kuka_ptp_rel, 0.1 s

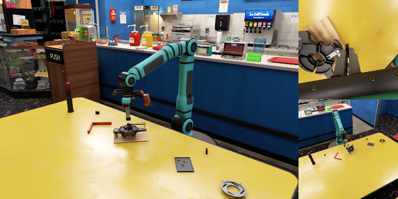R joints 23 -6 117 1 68 -134, 539 -202 858, 4 1 -100, -94 -33 -4, 6. Base. Camera 1694 491 1424, -85 -41 -33, -43 90 0

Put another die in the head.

PTP_REL {A1 -0.70, A2 0.59, A3 -0.38, A4 -0.09, A5 -2.49, A6 7.37}
GRIP(0.0)
